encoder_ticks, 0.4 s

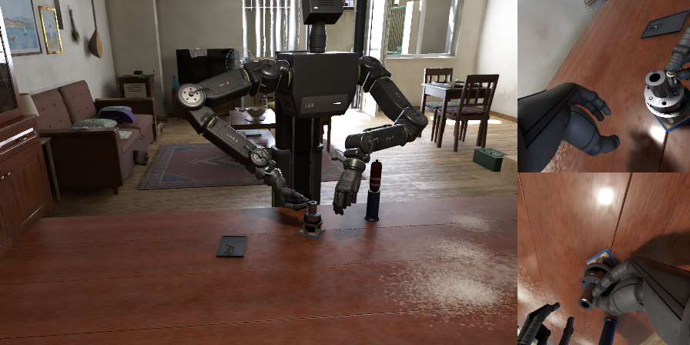R joints 50 78 -100 122 -3 -12 -120, 410 -216 95, 70 71 -7, -4 -6 -100, 0, tips 13 34 105, 20 44 105, 5 46 105, -8 34 52, -18 34 47. L joints 58 7 -80 82 41 -57 27, 498 -137 98, 0 0 -100, -64 77 0, 30, tips 12 -18 104, 20 -61 105, 5 -61 105, -8 -34 55, -18 -33 50. Torso joints 749. Base. Camera 1404 -714 582, -89 31 -33, 33 94 -1
2620,2938,905,3439,2015,1913,687,0,13,34,105,20,44,105,5,46,105,-8,34,52,-18,34,47,2704,2124,1135,2986,2514,1401,2360,30,12,-18,104,20,-61,105,5,-61,105,-8,-34,55,-18,-33,50,749,0,0,2048

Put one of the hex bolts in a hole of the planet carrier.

2625,2936,901,3433,2020,1918,684,0,13,38,104,19,43,105,5,44,104,-8,34,53,-18,34,47,2704,2124,1135,2986,2514,1401,2360,31,13,-18,104,20,-61,105,5,-60,104,-8,-34,56,-18,-33,50,749,0,0,2048
